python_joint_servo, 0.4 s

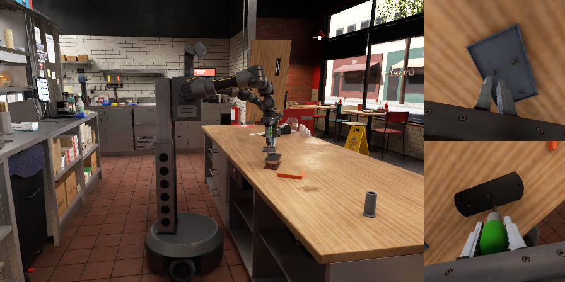R joints 104 17 -114 94 -70 10 13, 552 -154 950, 3 -2 -100, -46 -89 0, 35. L joints 90 8 -148 49 -40 34 -170, 669 260 800, 0 -1 -100, -68 73 0, 11. Torso joints 741. Base. Camera 177 -1950 1272, 1 98 -19, 100 -1 0
right.servo_j([1.820, 0.305, -1.982, 1.645, -1.228, 0.176, 0.234])
right.gripper.move(0.035)
left.servo_j([1.579, 0.140, -2.580, 0.863, -0.696, 0.593, -2.963])
left.gripper.move(0.011)
torso.move(0.741)
base.move(0.000, 0.000, 0.000)

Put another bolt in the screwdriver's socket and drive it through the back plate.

right.servo_j([1.809, 0.306, -1.985, 1.638, -1.221, 0.171, 0.228])
right.gripper.move(0.000)
left.servo_j([1.557, 0.131, -2.584, 0.837, -0.689, 0.597, -2.972])
